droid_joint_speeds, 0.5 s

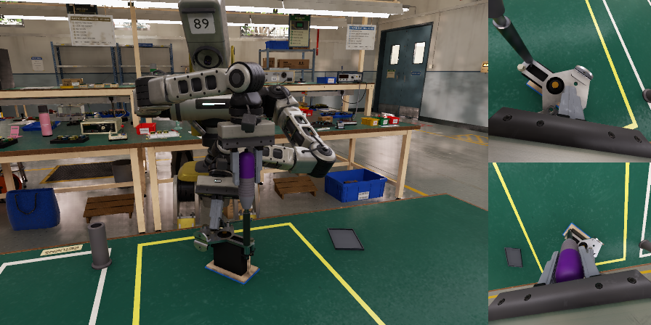R joints 100 -10 -88 41 -84 97 41, 529 59 1012, 1 0 -100, 18 -98 0, 36. L joints 57 19 -75 112 -152 89 65, 453 -13 865, 57 -17 -81, -28 -96 0, 0. Torso joints 376. Base. Camera 1174 -16 1234, -95 10 -28, 11 99 -1

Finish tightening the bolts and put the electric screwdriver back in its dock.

[0.05, 0.00, 0.02, 0.00, 0.02, 0.05, 0.00, 0.76, 0.00, 0.00, 0.00, 0.01, 0.00, 0.01, 0.00, 1.00, 0.000, 0.000, 0.000, 0.000]
